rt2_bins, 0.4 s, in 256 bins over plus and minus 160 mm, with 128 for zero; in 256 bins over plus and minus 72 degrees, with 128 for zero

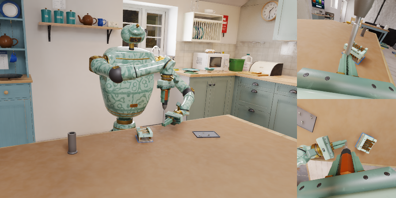R 488 36 225, -2 -2 -100, 33 -94 1, 29. L 489 44 75, 32 -92 -22, -95 -33 -1, 3. Base. Camera 1618 -724 549, -84 49 -23, 49 87 4

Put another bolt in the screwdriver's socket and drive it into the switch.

0 129 128 126 128 128 128 211 128 126 128 117 124 128 245 128 128 128
